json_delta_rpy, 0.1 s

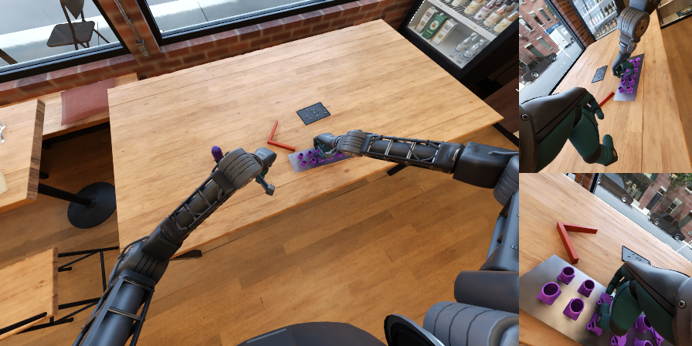R 550 -375 10, -4 4 -100, 100 4 -4, 8, tips 18 31 106, 18 64 108, 7 44 67, -10 42 59. L 460 -101 144, 0 0 -100, -71 71 0, 20, tips 17 -22 106, 17 -71 108, 6 -44 74, -10 -40 66. Base. Head -15 66. Camera 218 -15 704, 40 -10 -91, -25 -97 0

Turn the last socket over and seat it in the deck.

{"right": {"grip": 0.00}, "left": {"position": {"x": 0.2, "y": 0.7, "z": -0.4}}}
